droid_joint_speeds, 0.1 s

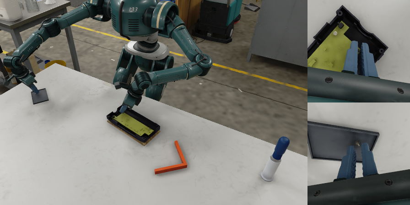R joints 77 27 -84 40 -92 95 21, 568 -296 27, -25 4 -97, -14 -99 0, 12. L joints 47 58 -54 102 -94 68 144, 476 221 54, 17 -46 -87, -94 -35 0, 6. Torso joints 328. Base. Camera 1178 813 854, -66 -39 -64, -51 86 0

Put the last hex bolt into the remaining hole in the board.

[-0.01, 0.13, -0.03, 0.30, -0.03, 0.01, -0.11, 0.86, 0.00, 0.00, 0.00, 0.00, 0.00, 0.00, 0.00, 1.00, 0.000, 0.000, 0.000, 0.00]
